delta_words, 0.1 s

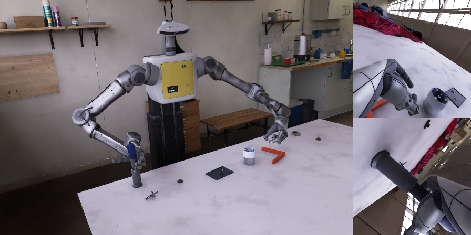R -261 541 1085, -46 1 -89, 88 10 -46, 104, tips 9 -10 133, 25 109 136, 6 112 135, -11 113 132. L 439 568 1322, -77 57 -28, -34 0 94, 7, tips 17 -34 122, 18 -67 124, 7 -47 80, -11 -44 72. Base. Camera 1427, -2 29 96, 100 7 0

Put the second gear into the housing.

R right 17 away 32 tipaway 0t500500500i500503499m500500500r500500500 L right 0 tipaway 0 close 1t500500500i500500500m500500500r500500500 B500500500
